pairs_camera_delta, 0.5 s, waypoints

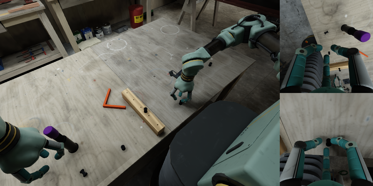R 218 25 743, 0 64 77, 99 -12 10, 28, tips 0 -22 147, 19 11 147, -19 11 146. L -255 187 380, 5 62 78, -80 -44 40, 27, tips 0 22 146, 19 -10 146, -19 -10 146. Base. Camera 661, -5 -62 -78

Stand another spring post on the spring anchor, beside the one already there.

R: position x=+15 y=+24 z=+18 rotation rx=+1.1 ry=-9.1 rz=-15.6 grip=-1 thumb thumb_x=+0 thumb_y=+0 thumb_z=+0 index index_x=+0 index_y=+1 index_z=+0 middle middle_x=+1 middle_y=+0 middle_z=+0 | L: grip=+1 thumb thumb_x=+0 thumb_y=+0 thumb_z=+0 index index_x=+0 index_y=+0 index_z=+0 middle middle_x=+0 middle_y=+0 middle_z=+0 | base forward=+0 left=+0 turn_left=+0.0
